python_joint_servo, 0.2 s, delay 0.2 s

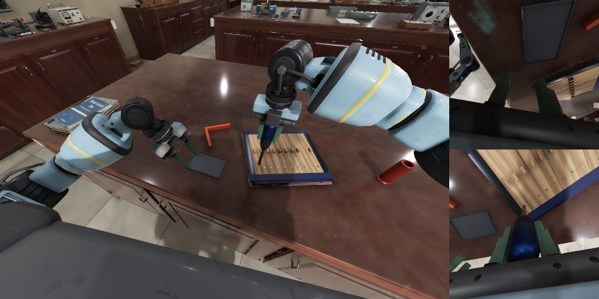R joints 119 16 -82 82 -91 98 -105, 549 -48 195, 0 0 -100, -16 -99 0, 35. L joints 70 47 -38 114 83 -88 111, 474 185 115, 5 -50 -86, 87 -41 29, 40. Torso joints 383. Base. Head 12 50. Camera 199 15 521, 63 13 -76, 20 -98 0
right.servo_j([2.074, 0.273, -1.423, 1.424, -1.589, 1.715, -1.828])
right.gripper.move(0.035)
left.servo_j([1.227, 0.818, -0.657, 1.984, 1.446, -1.529, 1.943])
left.gripper.move(0.040)
torso.move(0.383)
base.move(0.000, 0.000, 0.000)
head.move(0.202, 0.866)

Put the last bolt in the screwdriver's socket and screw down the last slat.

right.servo_j([2.076, 0.274, -1.421, 1.424, -1.587, 1.716, -1.828])
right.gripper.move(0.025)
left.servo_j([1.167, 1.085, -0.577, 2.164, 1.540, -1.606, 1.713])
